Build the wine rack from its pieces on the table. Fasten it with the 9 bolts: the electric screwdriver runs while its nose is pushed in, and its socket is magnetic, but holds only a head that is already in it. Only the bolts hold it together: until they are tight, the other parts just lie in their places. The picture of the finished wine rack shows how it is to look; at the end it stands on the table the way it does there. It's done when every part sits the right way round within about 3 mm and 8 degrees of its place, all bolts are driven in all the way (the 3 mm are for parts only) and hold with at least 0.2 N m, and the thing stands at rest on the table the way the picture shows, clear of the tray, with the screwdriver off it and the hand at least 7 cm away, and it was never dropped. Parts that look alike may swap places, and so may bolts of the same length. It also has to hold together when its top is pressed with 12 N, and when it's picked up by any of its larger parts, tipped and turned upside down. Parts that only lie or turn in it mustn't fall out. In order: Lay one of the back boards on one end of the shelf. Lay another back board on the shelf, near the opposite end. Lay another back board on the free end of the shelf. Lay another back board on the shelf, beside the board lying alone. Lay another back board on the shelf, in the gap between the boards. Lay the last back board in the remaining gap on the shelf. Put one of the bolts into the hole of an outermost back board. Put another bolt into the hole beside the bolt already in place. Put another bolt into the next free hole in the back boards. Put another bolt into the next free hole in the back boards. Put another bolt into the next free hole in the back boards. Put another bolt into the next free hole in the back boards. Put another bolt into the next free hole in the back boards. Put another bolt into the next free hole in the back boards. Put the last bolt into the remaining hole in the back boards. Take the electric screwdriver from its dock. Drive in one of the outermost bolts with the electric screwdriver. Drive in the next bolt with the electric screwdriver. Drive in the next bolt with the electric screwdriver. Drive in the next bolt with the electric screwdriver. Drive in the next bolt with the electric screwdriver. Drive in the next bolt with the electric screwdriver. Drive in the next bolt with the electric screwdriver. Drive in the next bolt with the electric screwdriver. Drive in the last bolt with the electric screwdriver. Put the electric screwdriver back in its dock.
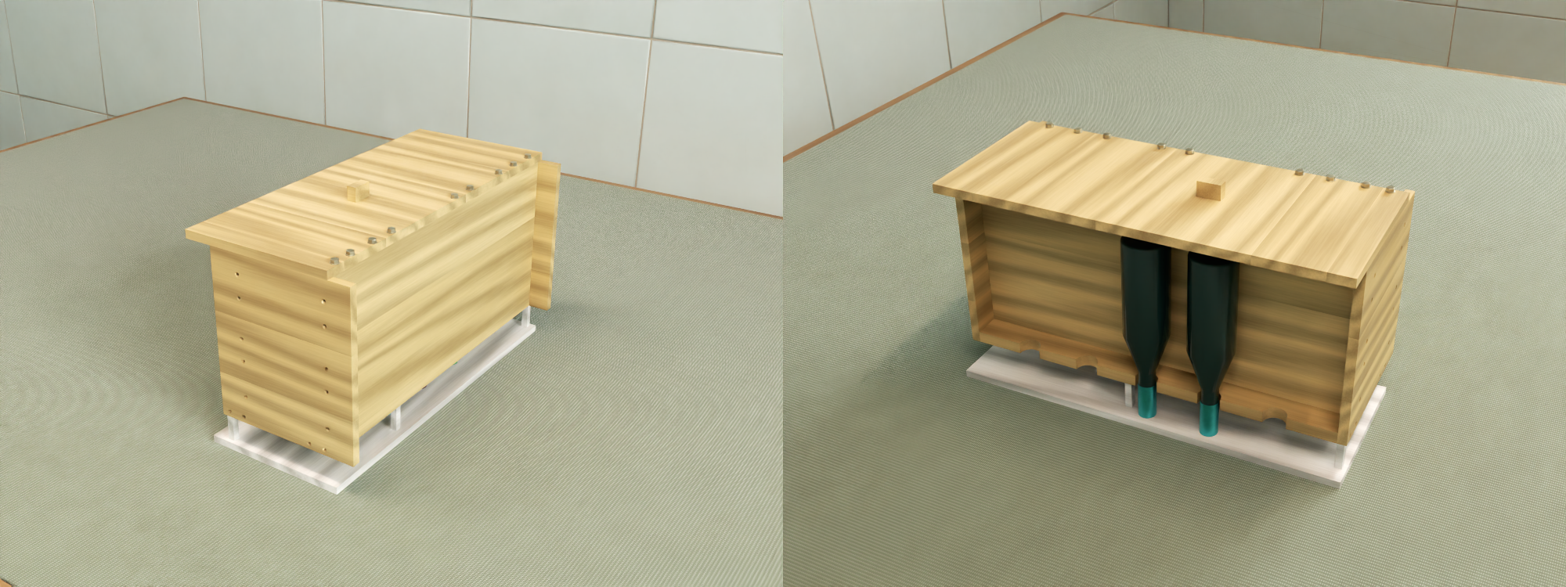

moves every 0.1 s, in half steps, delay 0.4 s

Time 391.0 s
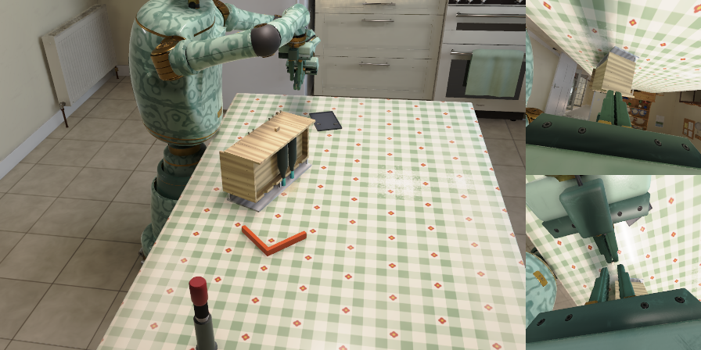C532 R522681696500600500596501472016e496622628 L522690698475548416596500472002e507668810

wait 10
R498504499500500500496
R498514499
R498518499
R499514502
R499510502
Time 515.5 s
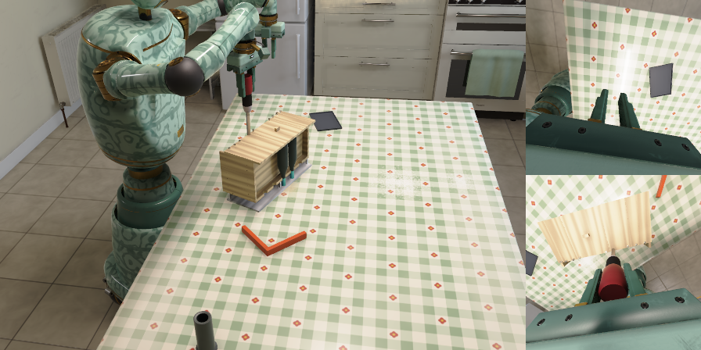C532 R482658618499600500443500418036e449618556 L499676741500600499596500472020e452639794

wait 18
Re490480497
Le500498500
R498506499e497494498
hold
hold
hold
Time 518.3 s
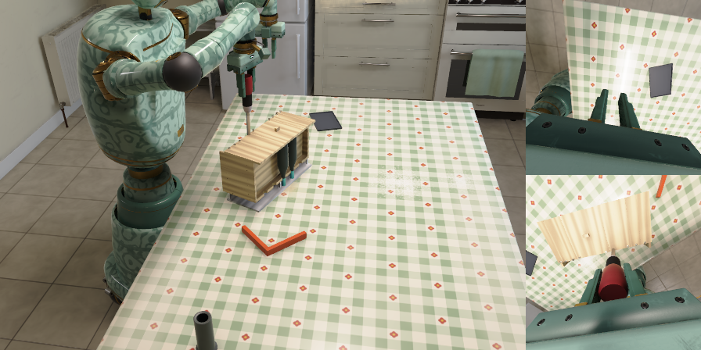C532 R482658618499600501443500418036e448615556 L499676741500600499596500472020e452638794

R500488500
R503480502
R507478511
R509480520
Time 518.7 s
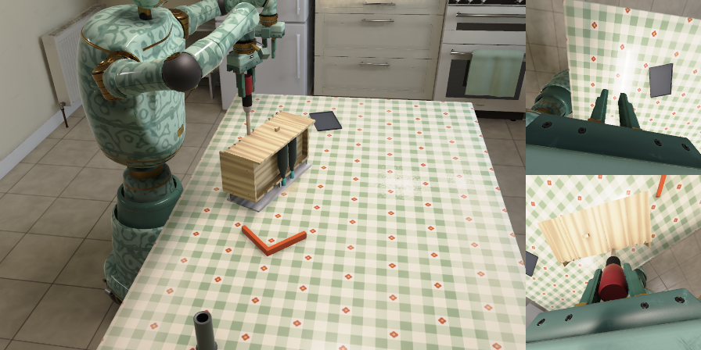C532 R482658618499600501443500418036e448615556 L499677741500600499596500472020e452638794

R511488524
R511498519
R505504509
R500506503
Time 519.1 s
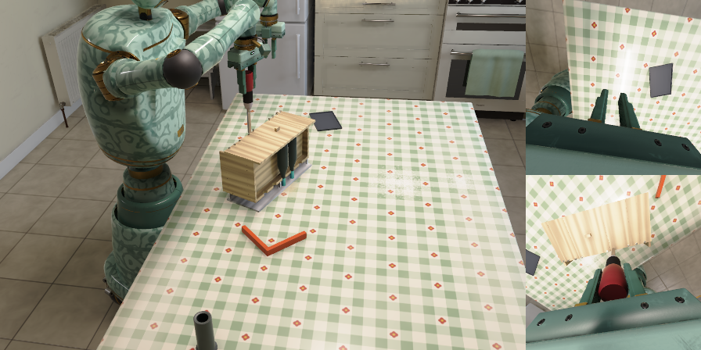C532 R484655620499600501443500418036e449613558 L499676741500600500596500471020e452638794

R500506500
R500506500
R498504499
R497504500
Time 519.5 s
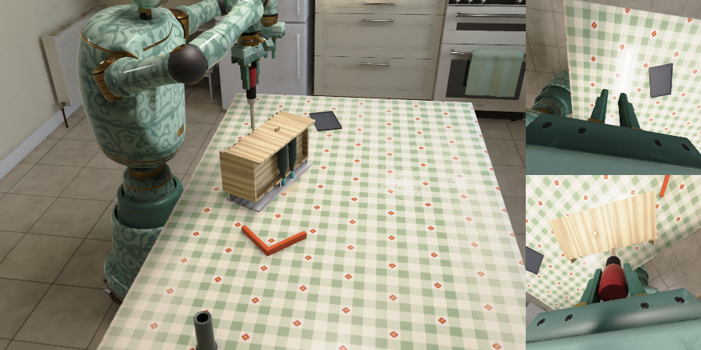C532 R486655623499600500442500418036e451613561 L499677741500600499596500471020e452638794

R497504500
R497506500
R500508500
R500510500
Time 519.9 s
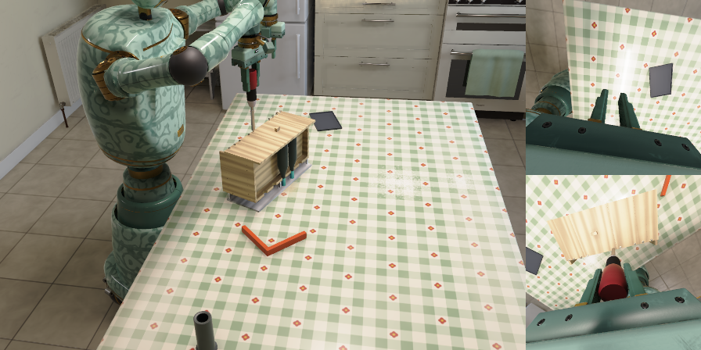C532 R486656623499600501442500418036e451614560 L499677741500600499596500471020e452638794

hold
hold
hold
hold
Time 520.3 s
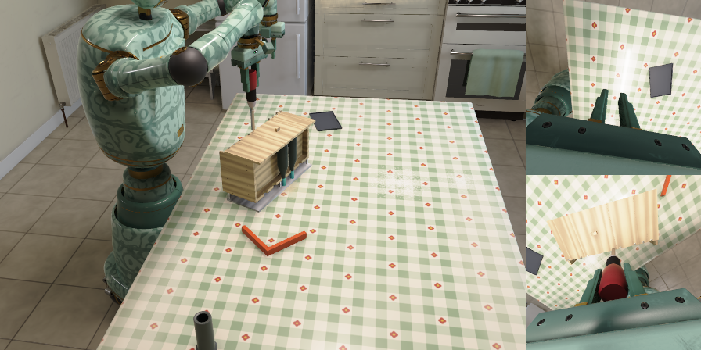C532 R485657623500600500442500418036e451614560 L499677741500600499596500472020e452638794

hold
hold
hold
hold
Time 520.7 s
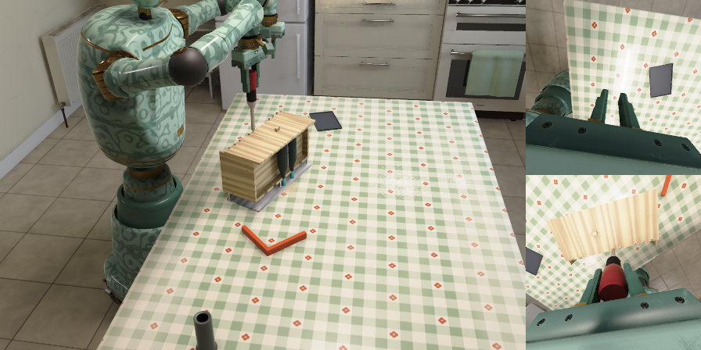C532 R485657623500600500442500418036e451614560 L499677741500600499596500472020e452638794

hold
hold
hold
hold
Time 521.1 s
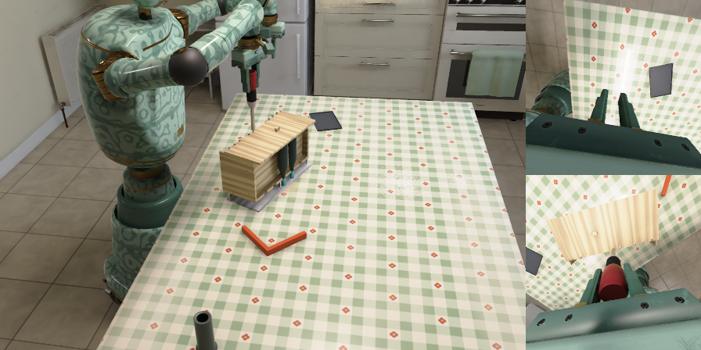C532 R485657623500600500442500418036e451614560 L499677741500600499596500472020e452638794

hold
hold
R500506500
hold
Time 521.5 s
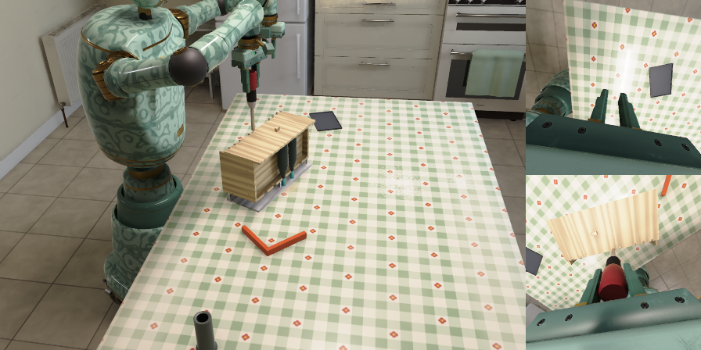C532 R485657623500600500442500418036e451614560 L499677741500600499596500472020e452638794

R499506502
hold
R497506500
hold
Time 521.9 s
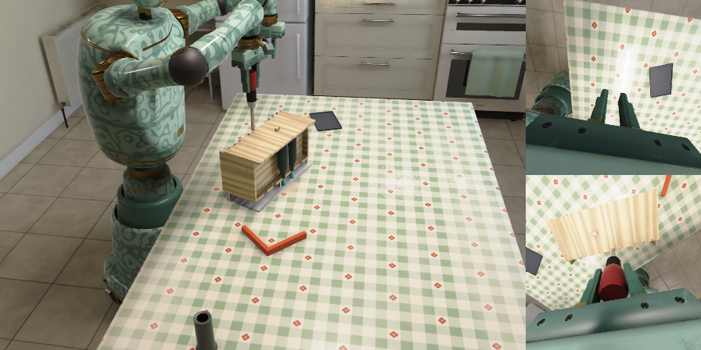C532 R486657623499600500442500418036e451614561 L499676741500600499596500472020e452638794

hold
R498506499
hold
R498506499
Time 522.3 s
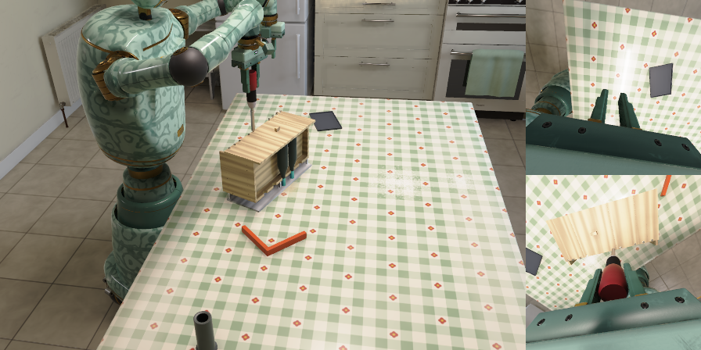C532 R485657623500600500442500418036e451614560 L499677741500600499596500472020e452638794

hold
R498508499
hold
R499506502
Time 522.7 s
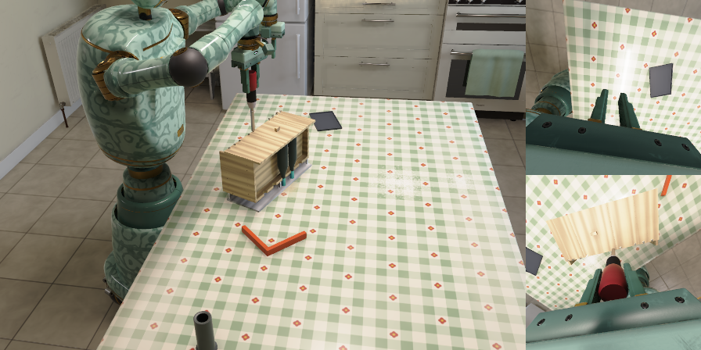C532 R485657623500600500442500418036e451614560 L499677741500600499596500472020e452638794

hold
hold
R498506499
hold
